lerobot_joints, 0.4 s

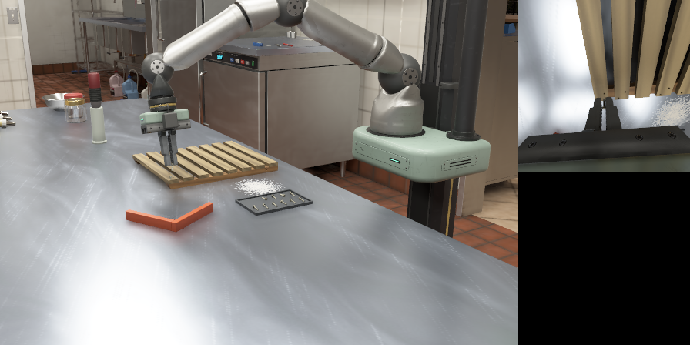R joints 10 55 -1 64 18 65 -110, 695 -66 64, 0 27 -96, -100 -1 0, 6. Torso joints 446. Base. Camera 1164 1214 455, -46 -83 -30, -87 49 0
{"j1.pos": 10.4, "j2.pos": 55.4, "j3.pos": -1.0, "j4.pos": 63.7, "j5.pos": 17.8, "j6.pos": 65.1, "j7.pos": -109.5, "grip.pos": 5, "t1.pos": 445.7, "forward.pos": 0.0, "left.pos": 0.0, "turn_left.pos": 0.0}

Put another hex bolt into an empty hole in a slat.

{"j1.pos": 10.8, "j2.pos": 56.3, "j3.pos": -0.6, "j4.pos": 63.3, "j5.pos": 18.1, "j6.pos": 64.8, "j7.pos": -110.1, "grip.pos": 0, "t1.pos": 445.7, "forward.pos": 0.1, "left.pos": 0.1, "turn_left.pos": 0.0}
